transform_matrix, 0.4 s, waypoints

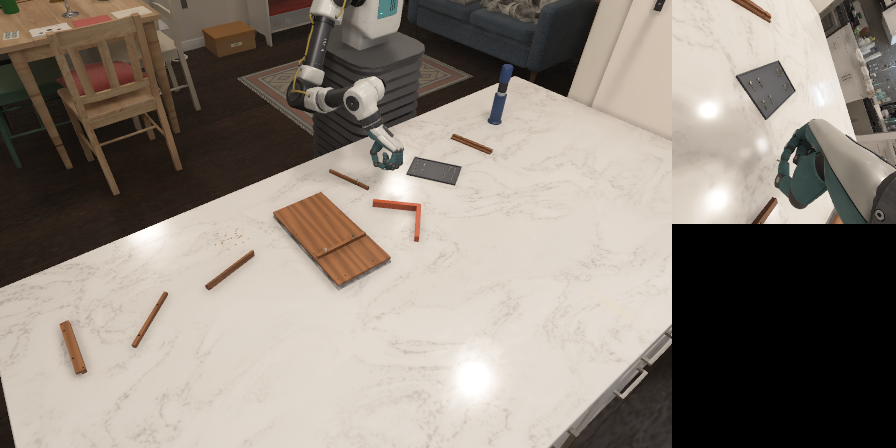R 487 -346 39, 12 -28 -95, 76 65 -9, 0, tips 17 39 106, 19 52 108, 6 43 72, -10 40 64, -21 40 58. Base. Camera 1291 -1118 832, -60 44 -67, 60 80 -1
matrix: -0.642 0.757 0.121 0.487 0.710 0.647 -0.278 -0.346 -0.289 -0.093 -0.953 0.039; gripper: 0.000; thumb: 0.017 0.039 0.106; index: 0.019 0.052 0.108; middle: 0.006 0.043 0.072; ring: -0.010 0.040 0.064; little: -0.021 0.040 0.058
base: 0.000 0.000 0.000

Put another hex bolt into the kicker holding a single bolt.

matrix: -0.402 0.912 0.085 0.454 0.820 0.400 -0.408 -0.403 -0.406 -0.094 -0.909 0.043; index: 0.019 0.051 0.108; middle: 0.006 0.044 0.072; little: -0.021 0.040 0.057
